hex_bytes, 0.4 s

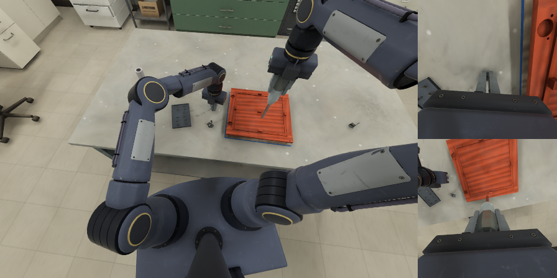R 222 385 378, -1 100 0, 97 1 -26, 34. L 25 679 533, 0 100 0, 92 0 -40, 5. Base. Camera 691, 0 89 46, 100 0 0

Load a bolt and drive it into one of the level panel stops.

800800800800800800FD8800800800800800800FFC800800800
